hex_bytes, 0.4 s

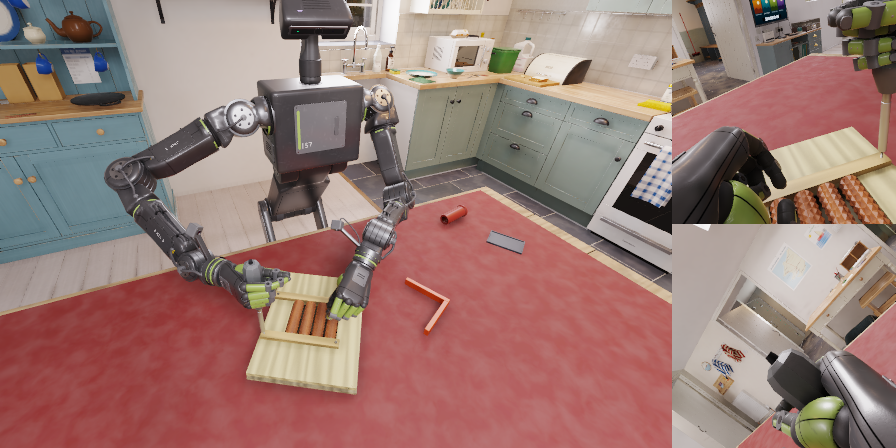R -92 461 459, 98 -7 19, 18 -9 -98, 0, tips 15 51 123, 16 60 124, 6 43 78, -10 38 74, -22 36 71. L -2 602 479, -50 86 -14, 8 21 97, 3, tips 17 -34 107, 18 -60 108, 7 -43 75, -10 -40 66, -21 -39 59. Base. Camera 681, 2 58 81, 100 -3 0

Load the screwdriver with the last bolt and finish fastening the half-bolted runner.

7F97E980D7FC7F77EFFEE800800800800800800800800800800800800800800800800800800800800800F7C800800800800800800800800800800800800800800800800800800
